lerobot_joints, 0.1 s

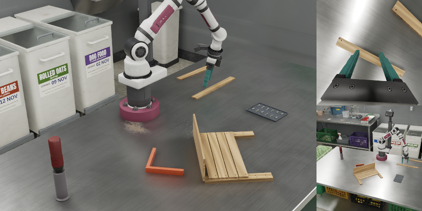R joints -69 40 107 7 47 18, 84 365 46, -24 -1 -97, -38 92 8, 60. Camera 1293 -1259 952, -61 65 -45, 74 67 -3
{"j1.pos": -69.1, "j2.pos": 40.3, "j3.pos": 106.5, "j4.pos": 6.9, "j5.pos": 46.9, "j6.pos": 18.3, "grip.pos": 75}

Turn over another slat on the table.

{"j1.pos": -69.3, "j2.pos": 38.2, "j3.pos": 109.9, "j4.pos": 4.7, "j5.pos": 44.5, "j6.pos": 12.1, "grip.pos": 53}
